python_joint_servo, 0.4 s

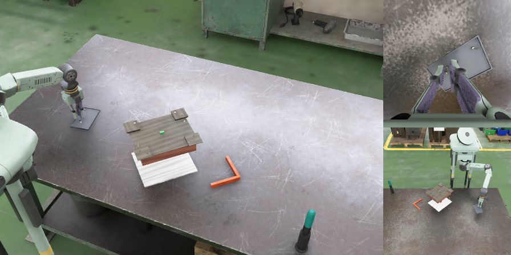R joints -58 109 107 89 70 74 -90, 766 159 43, 0 -1 -100, 91 -41 0, 12. Torso joints 613. Base. Camera -465 -984 1448, 66 29 -69, 39 -92 -1
arm.servo_j([-1.019, 1.897, 1.872, 1.550, 1.222, 1.294, -1.578])
arm.gripper.move(0.012)
torso.move(0.613)
base.move(0.000, 0.000, 0.000)

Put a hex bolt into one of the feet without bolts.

arm.servo_j([-1.018, 1.896, 1.876, 1.552, 1.224, 1.289, -1.588])
arm.gripper.move(0.015)
